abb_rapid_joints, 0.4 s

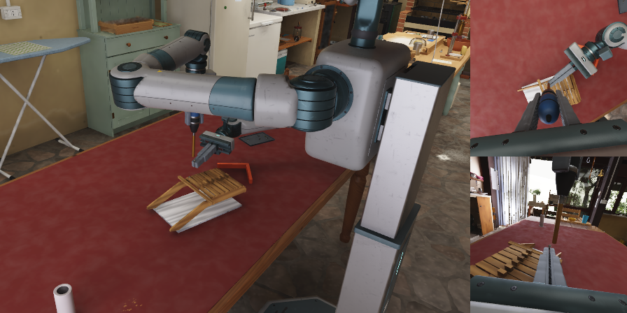R joints 41 32 -66 88 -50 44 -88, 542 52 890, -8 97 -21, 100 9 0, 2. L joints 87 25 -81 109 89 -98 56, 549 60 1056, 1 0 -100, -47 -88 0, 36. Torso joints 772. Camera -262 1065 1594, 48 -75 -46, -82 -56 6
T_ROB_R: MoveAbsJ [40.8,31.6,-66.1,88.4,-50.5,44.2,-87.6], vmax, fine, tool0;
T_ROB_R: g_MoveTo 1.7;
T_ROB_L: MoveAbsJ [86.7,24.7,-80.9,108.9,88.8,-97.8,56.0], vmax, fine, tool0;
T_ROB_L: g_MoveTo 36.0;
Set_torso [772.2];

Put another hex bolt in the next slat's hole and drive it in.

T_ROB_R: MoveAbsJ [40.8,31.4,-66.2,88.4,-50.6,44.0,-87.4], vmax, fine, tool0;
T_ROB_R: g_MoveTo 0.0;
T_ROB_L: MoveAbsJ [86.7,24.8,-80.9,109.3,88.8,-97.8,56.3], vmax, fine, tool0;
T_ROB_L: g_MoveTo 0.1;
